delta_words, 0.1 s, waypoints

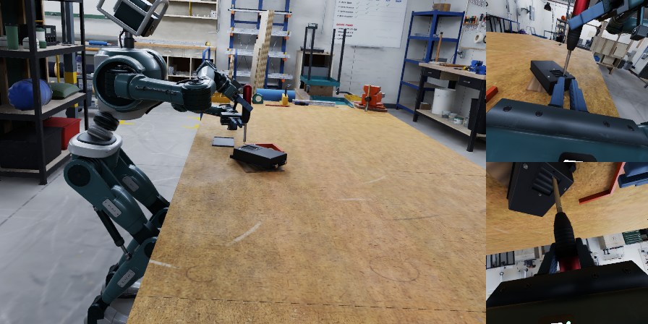R 39 296 1660, 78 61 14, -19 0 98, 33. L 4 397 1783, 21 4 -98, -98 -1 -21, 12. Base. Camera 511, 2 30 95, 100 -6 0

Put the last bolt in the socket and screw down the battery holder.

R left 1 down 1 away 1 tipaway 0 close 33 L near 1 tipaway 0 B500500500
